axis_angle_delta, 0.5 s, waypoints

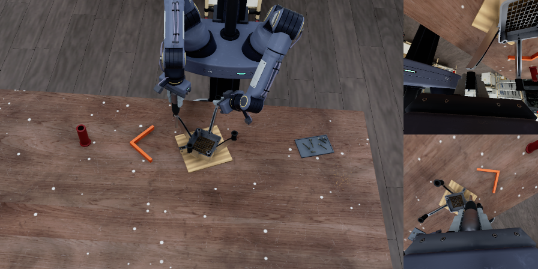R 489 -197 310, 0 0 -100, -50 -87 0, 31. L 368 -34 185, -54 -55 -64, 71 -71 0, 19. Base. Camera 1623 -54 1661, -59 -2 -81, -7 100 2

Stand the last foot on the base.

right position: 0.0 0.0 0.1; gripper: 0.0
left position: -0.1 0.0 -0.3; gripper: 0.0
base: 0.0 0.0 0.0
